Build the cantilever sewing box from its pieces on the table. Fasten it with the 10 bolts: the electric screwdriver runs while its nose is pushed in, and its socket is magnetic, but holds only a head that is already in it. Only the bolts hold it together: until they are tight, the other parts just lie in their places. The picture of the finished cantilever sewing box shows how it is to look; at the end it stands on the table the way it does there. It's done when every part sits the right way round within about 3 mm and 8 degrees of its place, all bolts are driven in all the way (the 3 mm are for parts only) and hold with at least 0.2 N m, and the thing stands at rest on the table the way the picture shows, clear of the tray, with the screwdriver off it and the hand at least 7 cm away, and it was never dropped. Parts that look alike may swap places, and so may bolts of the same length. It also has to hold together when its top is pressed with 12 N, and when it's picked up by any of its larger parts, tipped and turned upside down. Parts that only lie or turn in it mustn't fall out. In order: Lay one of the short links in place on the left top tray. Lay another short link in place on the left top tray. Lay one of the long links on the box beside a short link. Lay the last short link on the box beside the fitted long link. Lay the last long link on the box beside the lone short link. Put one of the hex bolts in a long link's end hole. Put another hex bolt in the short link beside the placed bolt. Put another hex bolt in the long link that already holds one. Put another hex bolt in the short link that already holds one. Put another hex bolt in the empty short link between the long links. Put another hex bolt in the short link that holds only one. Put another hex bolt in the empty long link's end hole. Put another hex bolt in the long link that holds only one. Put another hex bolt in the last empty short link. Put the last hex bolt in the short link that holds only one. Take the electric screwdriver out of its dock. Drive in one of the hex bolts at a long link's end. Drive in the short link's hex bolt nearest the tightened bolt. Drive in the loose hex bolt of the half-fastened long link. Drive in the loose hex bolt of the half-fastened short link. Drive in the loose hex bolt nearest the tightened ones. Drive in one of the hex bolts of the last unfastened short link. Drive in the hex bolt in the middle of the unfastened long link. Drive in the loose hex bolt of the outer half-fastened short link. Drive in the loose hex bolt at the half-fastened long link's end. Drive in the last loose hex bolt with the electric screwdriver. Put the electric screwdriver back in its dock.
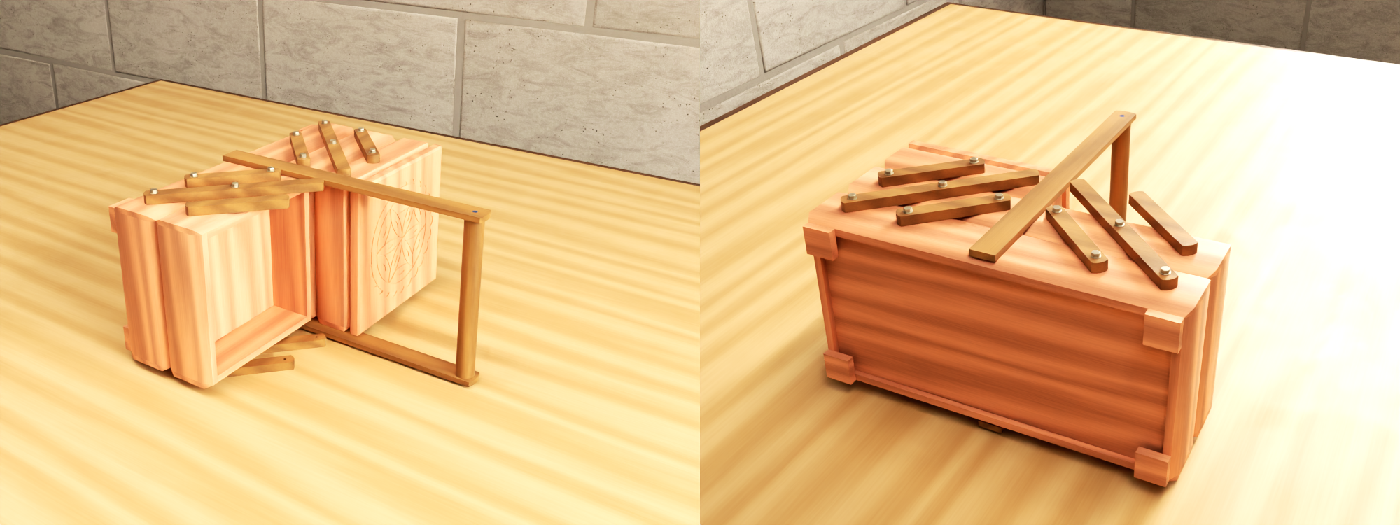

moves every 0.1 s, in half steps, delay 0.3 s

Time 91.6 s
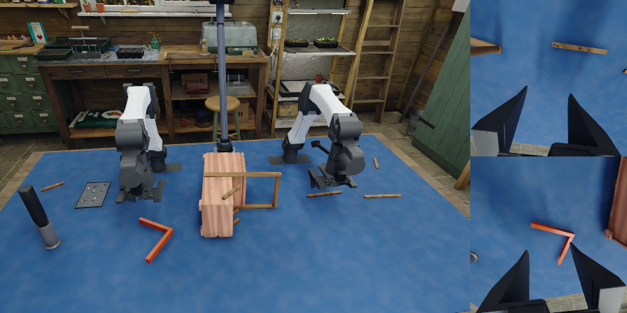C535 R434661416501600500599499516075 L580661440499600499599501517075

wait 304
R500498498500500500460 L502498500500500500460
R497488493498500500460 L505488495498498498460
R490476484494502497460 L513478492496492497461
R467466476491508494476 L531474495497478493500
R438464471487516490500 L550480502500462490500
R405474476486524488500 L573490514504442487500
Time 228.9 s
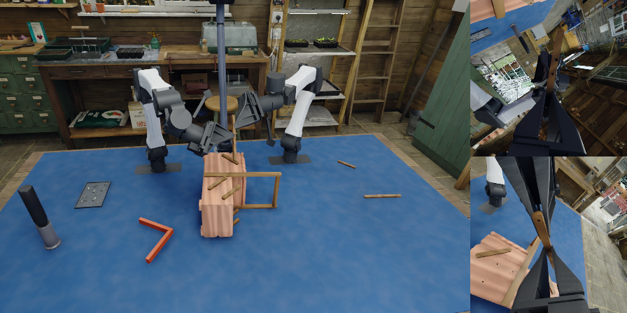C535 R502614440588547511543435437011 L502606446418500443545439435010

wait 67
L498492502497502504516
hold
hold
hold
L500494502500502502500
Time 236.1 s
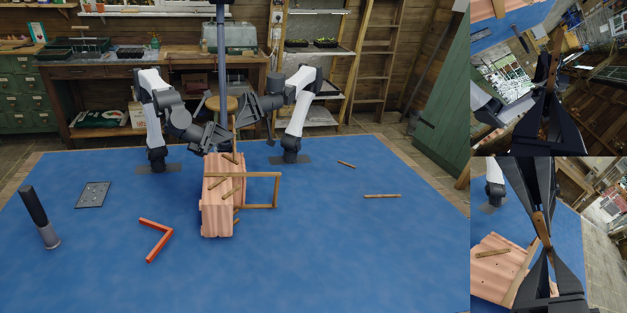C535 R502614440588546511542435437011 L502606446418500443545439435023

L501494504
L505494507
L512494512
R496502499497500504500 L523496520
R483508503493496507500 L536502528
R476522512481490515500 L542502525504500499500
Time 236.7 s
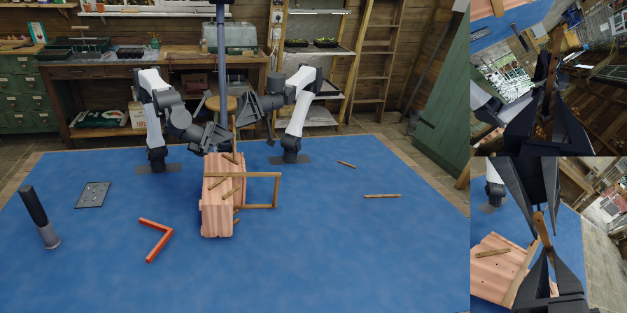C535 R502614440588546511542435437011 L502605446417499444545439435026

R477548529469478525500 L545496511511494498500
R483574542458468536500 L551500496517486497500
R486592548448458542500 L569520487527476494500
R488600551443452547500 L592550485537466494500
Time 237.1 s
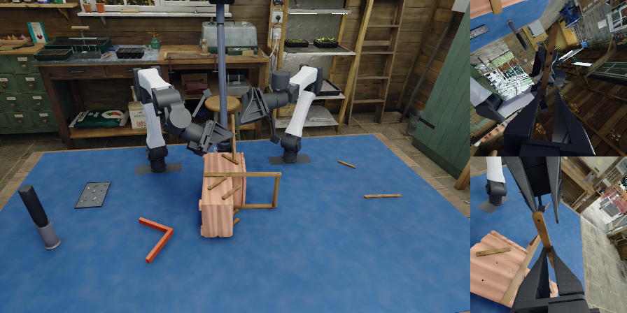C535 R501614440587548510543434439011 L507603449418497443546438437026

R486598546439446549500 L614582486548458492500
R483592542437442548500 L627602493554452491500
R480586535438438546500 L632614502558448493500
R477576529438438544500 L634620512560446494500
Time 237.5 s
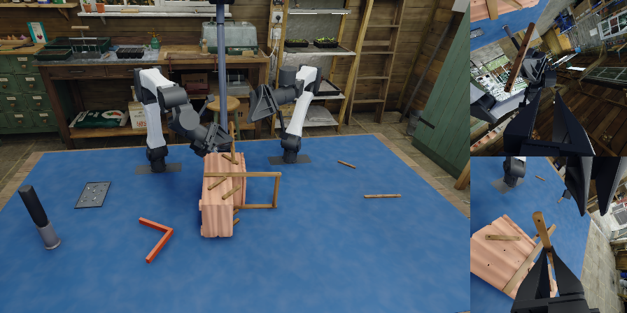C535 R501623446577562513562431461011 L516601447424501435552441438026

R472566524438436544500 L632620522560444496500
R469552517438436544500 L631618532559444498500
R462540510438436542500 L629618544559442500500
R457528503436436542500 L627618555561442502500
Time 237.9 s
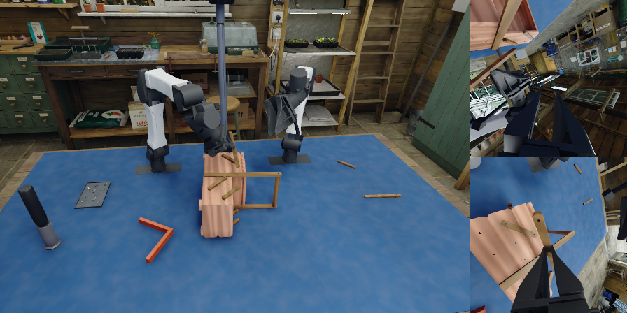C535 R501634453560579513580440500011 L535613445442518421565452441026

R450514498436438542500 L622616569560440504500
R447504491436440542500 L616614580562440504500
R445502487441444541500 L611614591564440505500
R448510483447452536500 L605612601566438505500
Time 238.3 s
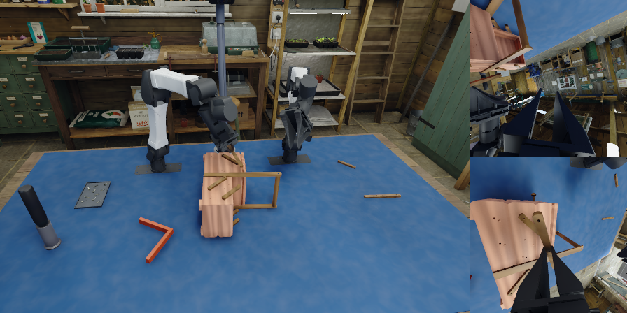C535 R499639457543590504582459540011 L554627448465538414580464452026

R459524481459464528500 L603608610568436507500
R471534479470476519500 L598600618570436507500
R487532480 L593590621572438508500
R501524482 L590578620573440510500
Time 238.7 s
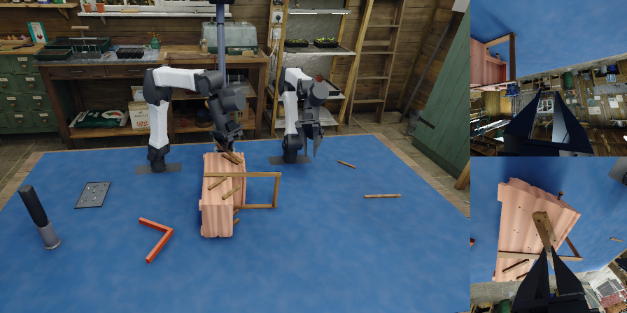C535 R494640458529595489571486569011 L572641458489560420592476470026

R506516487 L588564618573442512500
R509512493 L589552612571442514500
R509510497 L588540604568444517500
L592528594563444521500
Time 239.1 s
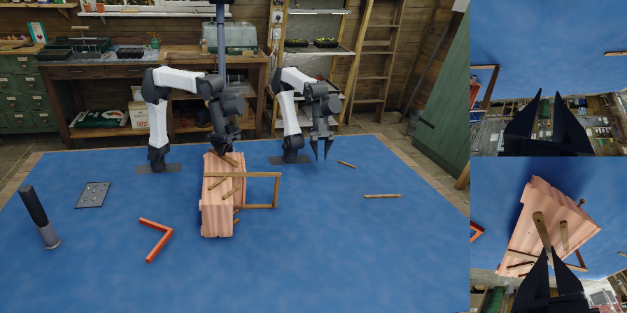C535 R490645457521596482565500576011 L587654472509582443599485495026

L595520585555440523500
R505500495 L600516583549438524500
L602518584543436523500
L601522588537434524500
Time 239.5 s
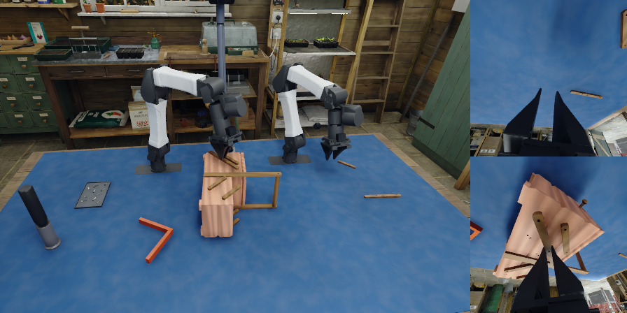C535 R490648457522596481564501577011 L602661485514596476597492523026

L598528591533434524500
L592536592527436521500
L585544587521444518500
L568552576516452513500
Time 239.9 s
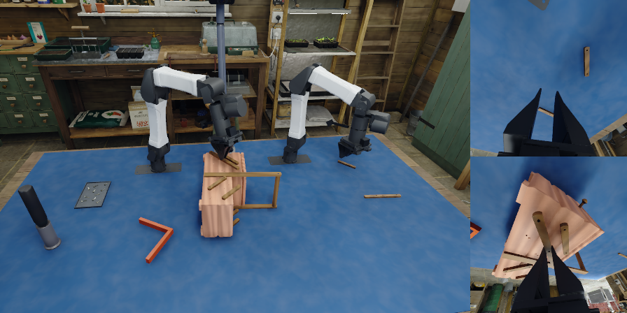C535 R491648457522595480564501577011 L619664496506600500586495552026

L545556560513466510500
L526554541509478508500
L514546523
L510536512
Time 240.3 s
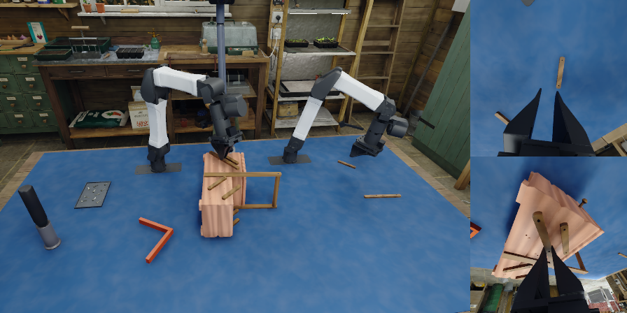C535 R491648457522595480564501577011 L632670508495599511569496573026

L509528508
L509520506501498496500
L507516505
L508512503
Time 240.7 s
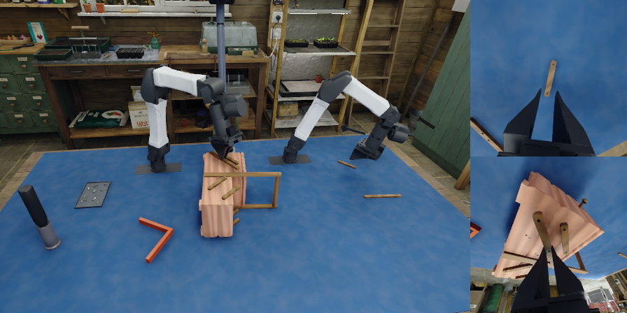C535 R491648457522595480564501577011 L636678515488598514560496580026

hold
hold
hold
hold
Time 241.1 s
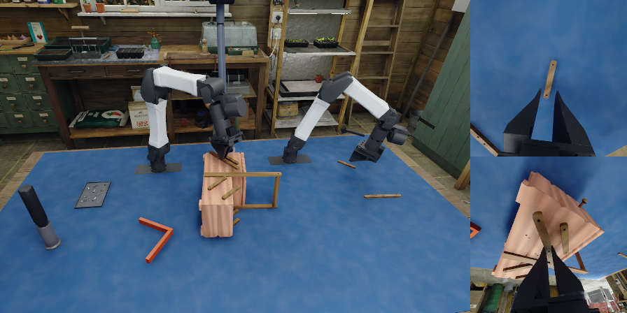C535 R491648457522595480564501577011 L636680515488598514559496580026

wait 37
L502504502
R501498494 L502510502502500498500
R501500494 L500518500
R501504494 L500528500503500496500
R501508494 L500536502
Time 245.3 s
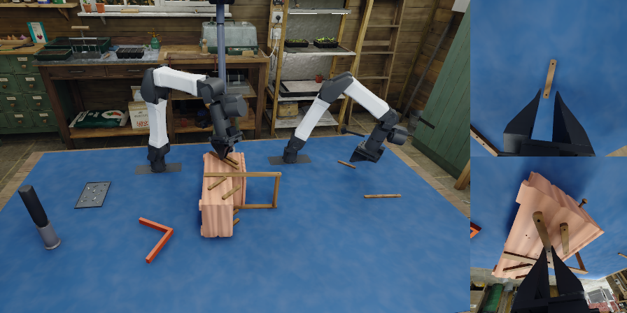C535 R491648457522595480564501577011 L637681515489598513559496580026

R501510494 L502536502
R503508494 L506532501503498494500
R503506494 L510524500
R503506494 L510520500503498494481
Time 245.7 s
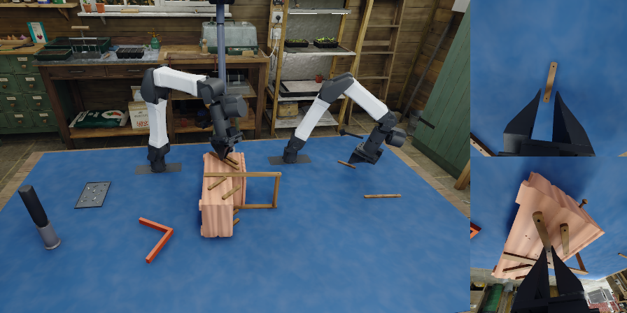C535 R491648457522596480564501577011 L635683515488598514560496580026

R503506494
R503506494 L506508501
hold
L504506501
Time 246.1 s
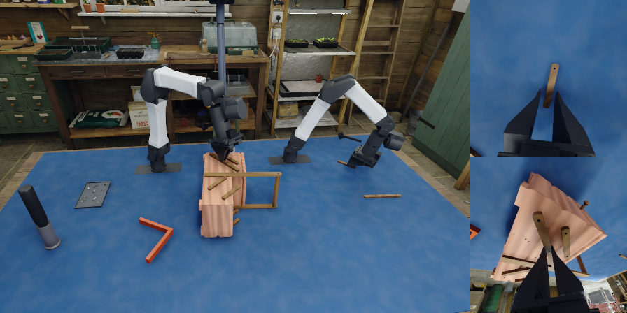C535 R491650457522596480564501576011 L635687515489598515560495580018

L504506501500500498496
R503502496498498500500
hold
hold
hold
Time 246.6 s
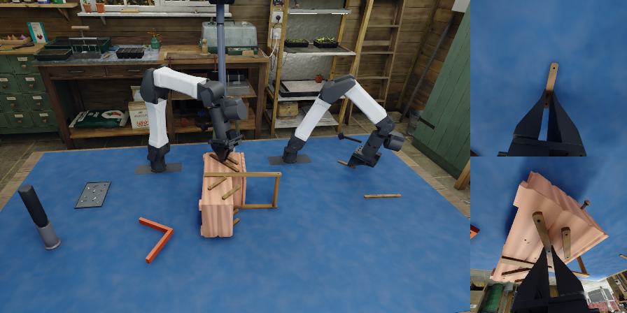C535 R491651456522595480564501577011 L636688515490598515559494580010

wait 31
R501502496498500500514 L502496498
R501502496498500500510 L502476498500498498500
R501498496 L496456489
R501494496 L488436474498496498500
R501486496 L466434450498494500500
R501478496 L442448421498490502500
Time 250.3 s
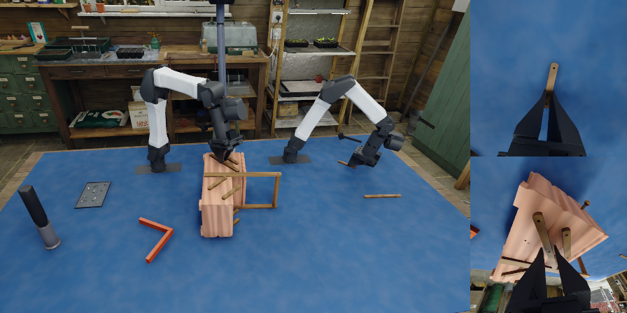C535 R491651456522595480564501577021 L636687515490598515560494580010

R498466498 L424466398496488501500
R494456501 L414482384494484499500
R489450502 L406490383492480497500
R483450503 L400494384492478497500
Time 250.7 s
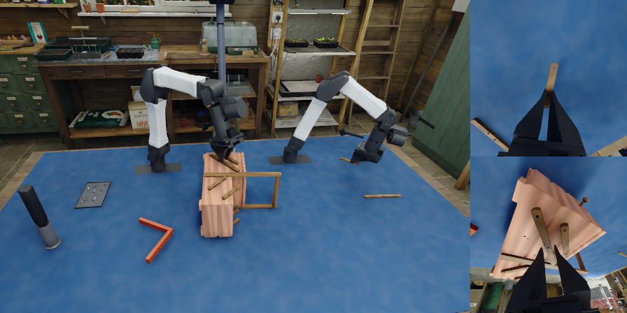C535 R492649456524595479564501577021 L633678507494599514560492579010

R471452493501504504500 L396494394492476497500
R451454478502512502500 L389498400492474499500
R431462454500520498500 L383500410492474499500
R415472435497528493500 L380502417492474501500
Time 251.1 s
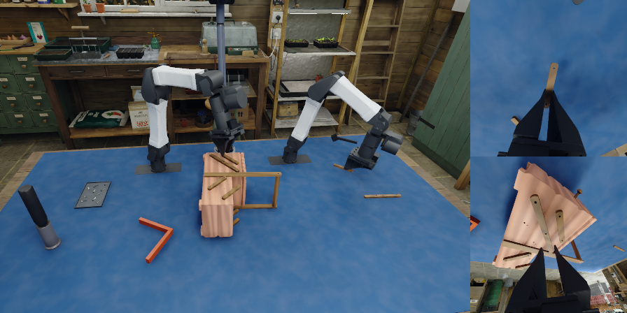C535 R493641455526594478565500576021 L620676490495599511558494581010

R403482425493532491500 L377500423492474501500
R395494422492534488500 L372498430492474501500
R393498422488536488500 L366496439493474503500
R392498427486536488500 L360496452493474505500
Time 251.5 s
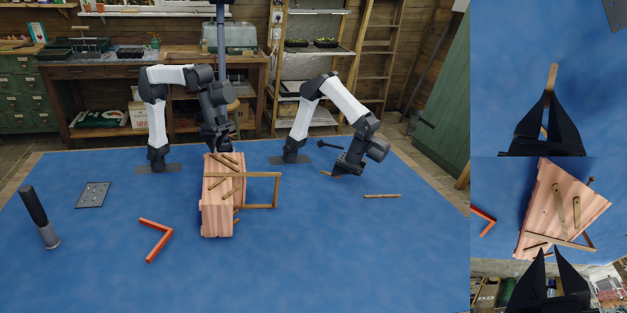C535 R485635449525593474572500569021 L605676479495599509555495584010

R389498433484534487500 L358496464495472505500
R386500441482536489500 L356496476497472508500
R383502448480536489500 L357498484499472508500
R382502456479536490500 L355500492501472508500
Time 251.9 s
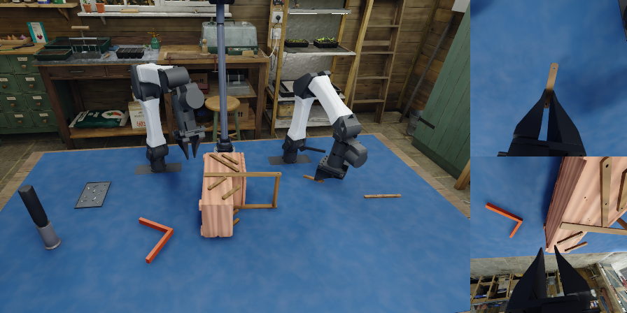C535 R465635437521591465587499550021 L582676470494600505550499587010

R384502465479536492500 L362504501501472508500
R389504473479534494500 L373510509502472511500
R398506481480530497500 L394520513503474509500
R411506489482526497500 L419532511503478507500
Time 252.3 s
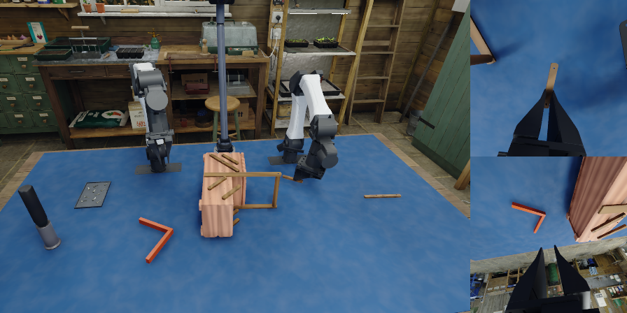C535 R445636430515587454596499529021 L561676469491599505545500589010

R428502492484520497500 L444538505501482506500
R448500493486514498500 L468536497
R469498493488508498500 L481530491497488504500
L487522490
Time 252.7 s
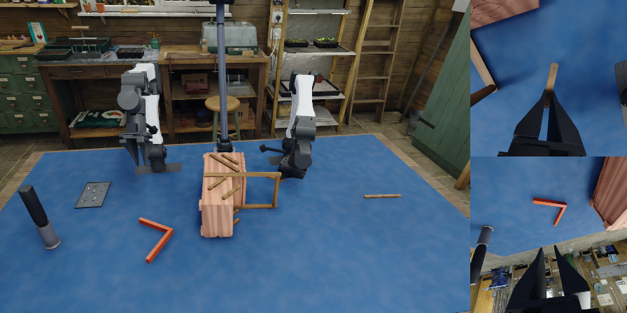C535 R430638429507584446599500512021 L547678472487599507539499592010

R495496493494500499500 L491518490
L491514492
hold
hold
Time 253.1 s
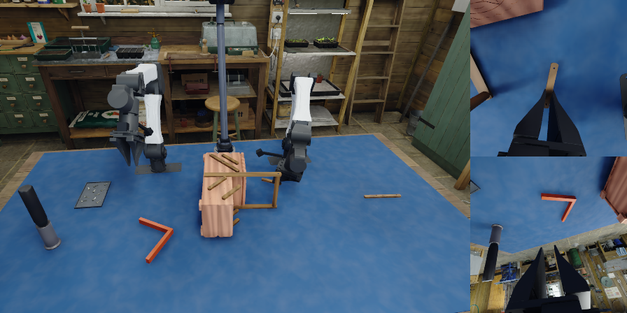C535 R423638429503581442600500504021 L543684473486599507534498594010

hold
hold
hold
hold
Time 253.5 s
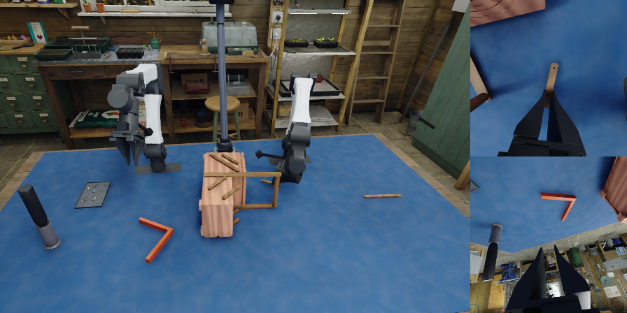C535 R423638429503581441600500504021 L543685473486599506534499594010

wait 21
L496502497
L498508498
L498514498499500504500
R503498494 L498516498
L496516497
L497512495
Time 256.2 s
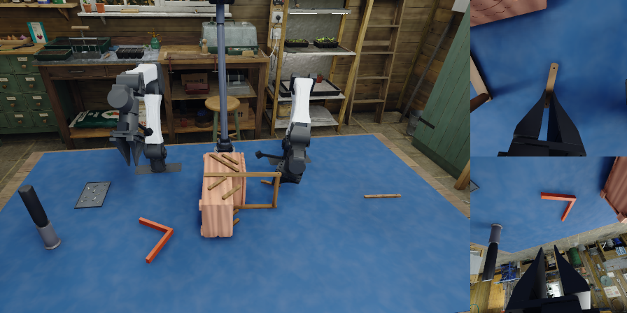C535 R423638429503581441600500504021 L543686472486599506533499594010

L497510495
hold
L497504495
hold
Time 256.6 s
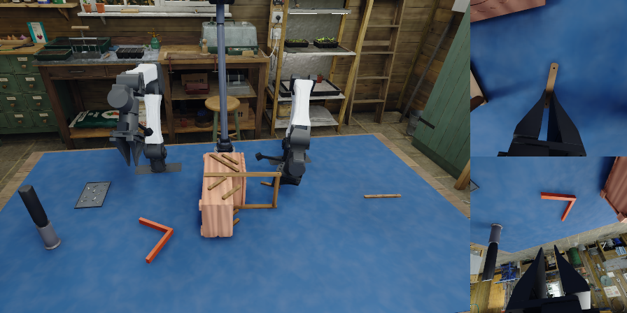C535 R423638429503581441600500504021 L543688473486599506533499594010

R503498496
hold
hold
hold
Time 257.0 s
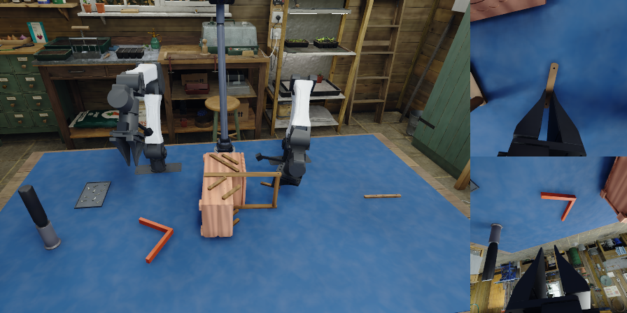C535 R423638429503581441600500504021 L543688473485599506533499594010

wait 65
R505492497498498498506 L499502496498502502516
R510482500503498496500
R530476505508496491500 L499500496
R556480515515494484500 L499496496
R590492531526490476500 L498490498
R616504546535488469500 L498480498
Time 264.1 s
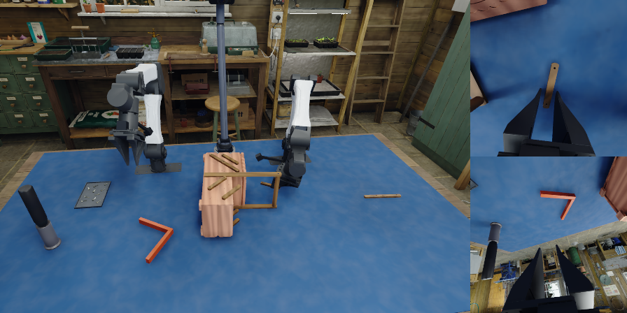C535 R423636428503580441600499505027 L543688472485599506533499594026

R634508559542486466500 L498466500
R642510570546486465500 L497450504
R643506580550488468500 L503440505
R639504588551488472500 L512434504503500496500
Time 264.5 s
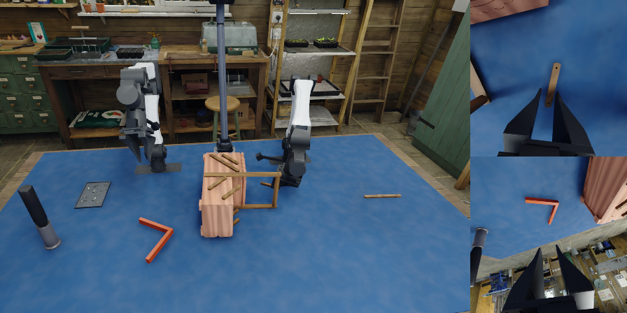C535 R435634429515584448599490512027 L543687471485599505533501594026

R636500596551486476500 L530440493503498492500
R629496600550484480500 L555456473502494488500
R625492604547480484500 L583474453499490484500
R621490603543476487500 L606488436493488481500
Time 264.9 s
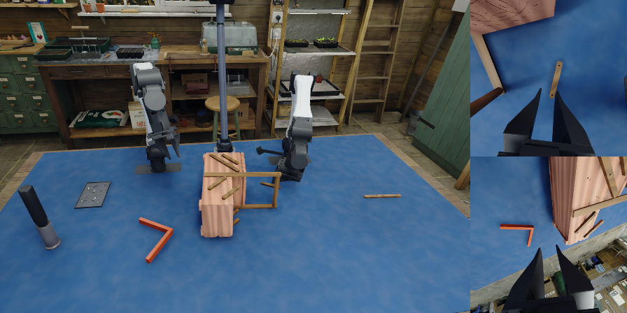C535 R454635437529589465595476518027 L543680469485599502533503594026

R619486603536470490500 L623494431489488478500
R619484603528464490500 L637496431488488476500
R621482599518458491500 L644498437490490474500
R624482596508450487500 L645500445490490474500
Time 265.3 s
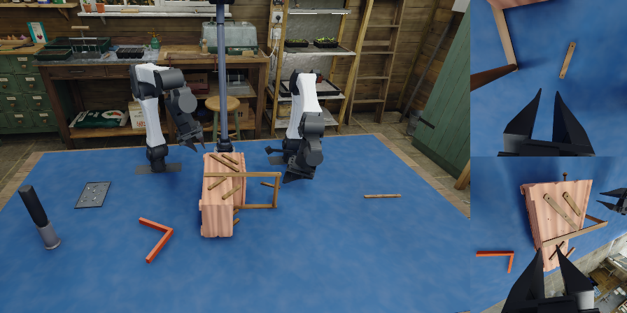C535 R475634452540591491589463525027 L554673461490600498525504597026

R625490588496444487500 L647500455492490472500
R626498582488440486500 L650498466494490473500
R628514570478438486500 L654496475496490473500
R628532558472436487500 L657492483498490473500
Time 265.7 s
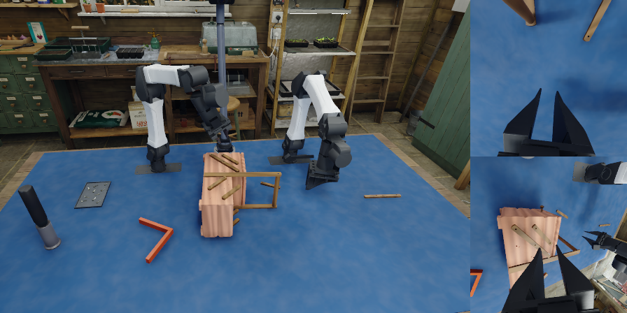C535 R491632465543590507581458540027 L572673452500600494517506598026

R624558537463440492500 L655492493500490474500
R619580516458446497500 L654492503502490474500
R607600491455452503500 L654494515504488474500
R594614469452460506500 L654496527506488475500
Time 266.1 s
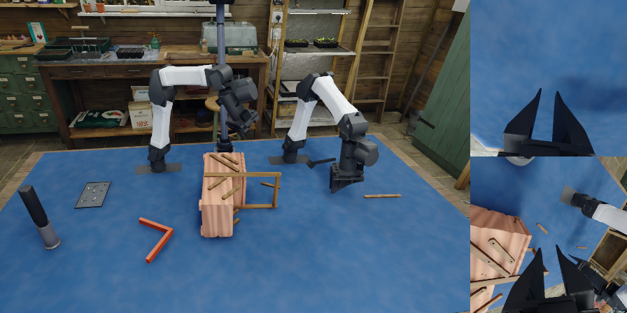C535 R512634479545588516560457568027 L597672447513599491508508599026

R579622452452466508500 L654498538508488475500
R565626440453470513500 L651502545510488475500
R555624436455474513500 L644506548510488477500
R547616439460478512500 L632512550511490480500
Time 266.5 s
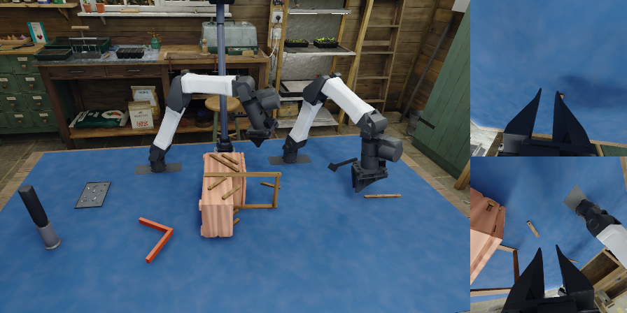C535 R527649481539592511543472586027 L619671449524597494500506600026

R539604448466482509500 L610522547509492483500
R531588459475486506500 L583536538508496487500
R525570470481490503500 L557540526
R520552479 L535540512
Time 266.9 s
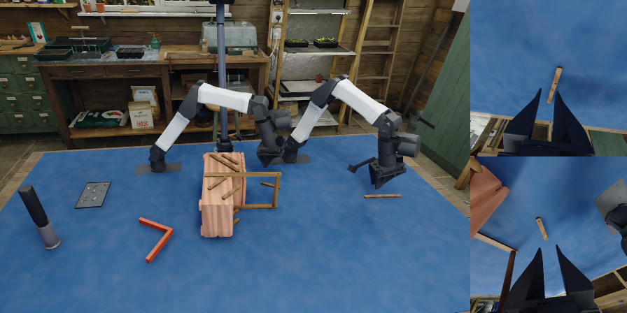C535 R534668475530595498533491594027 L640672457533594501491502600026

R514538488 L524534504503502494500
R513528496 L518526501501502494500
R512520500 L516520503
R512516502 L513514504
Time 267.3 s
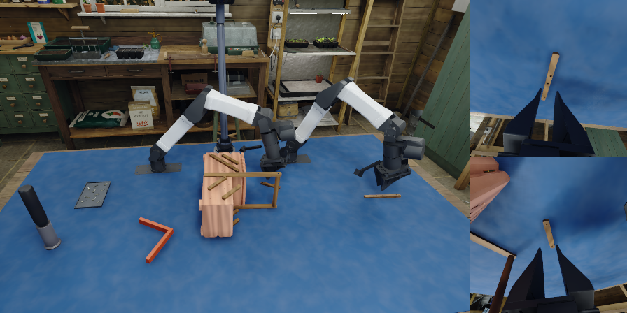C535 R537678471527596492529500596027 L647678461536593505489499599026

R510512502
L512506502
R504506499
hold
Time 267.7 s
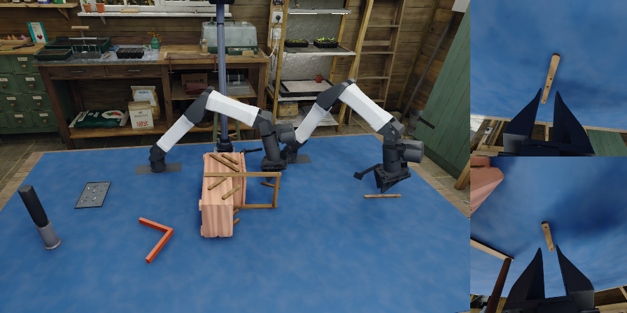C535 R538681472528596491528500596027 L649681462537593505490499599026

L506502501
hold
hold
hold
hold
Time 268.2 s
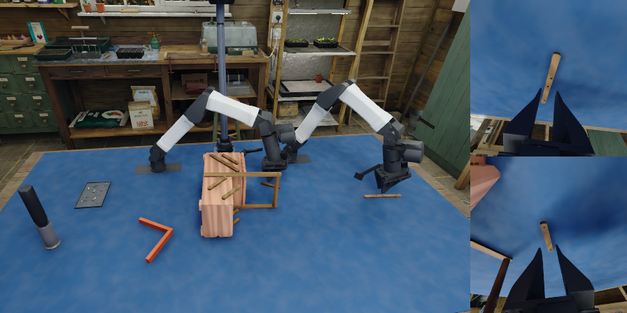C535 R538681472528595491528501596027 L649681462537593504490500599026

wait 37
R503506496 L504504501
R503512494498502500500 L504510499
R503520492 L506518499500502500500
R506530491498504500500 L508528499
R510534491 L511532498
R512534492498504498500 L509532497498502500500
R512530492 L509528495
R511524494 L507522495
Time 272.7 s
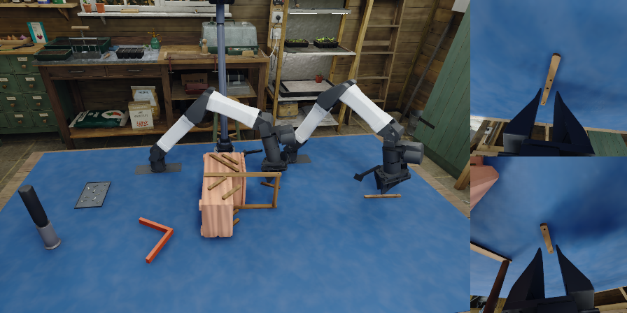C535 R538682472528596491528501596027 L649682462537593504490499599026

R509518493 L507516493496502499500
R509512495498504498500
hold
hold
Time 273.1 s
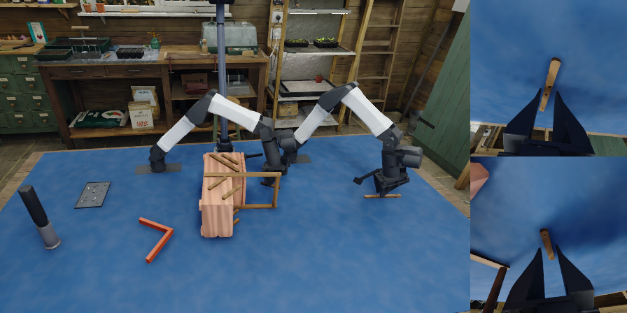C535 R539687471528596491529501596027 L650687462536593505490499599026

R503504496498504498481 L502506498500502500481
hold
R503504496498502500500
R503502496
